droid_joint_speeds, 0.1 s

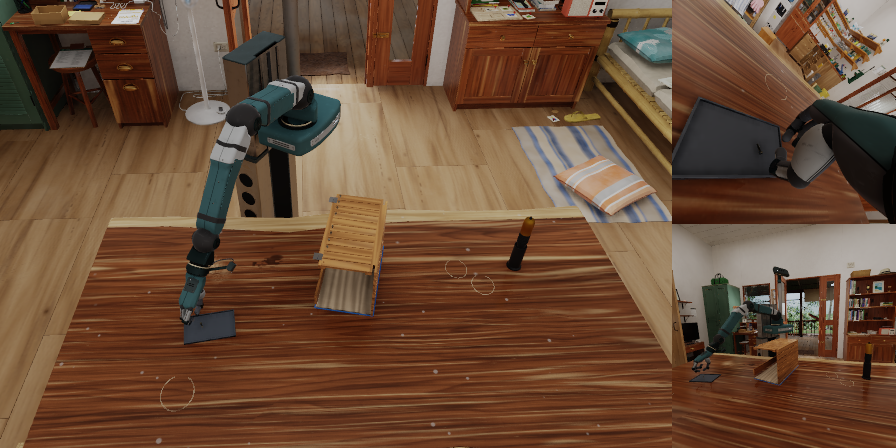R joints 85 70 68 -2 -6, 139 -728 36, -5 -13 -99, 17 -98 12, 5, tips 17 33 106, 18 61 108, 6 43 74. Torso joints 666. Base. Camera 928 -1337 1282, -34 64 -69, 88 48 1

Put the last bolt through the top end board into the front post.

[0.00, 0.03, -0.06, 0.04, -0.23, 0.94, 0.000, 0.000, 0.000, 0.000, 0.000, 0.000, 0.000, 0.000, 0.000, 0.000, 0.000, 0.000, 0.00]
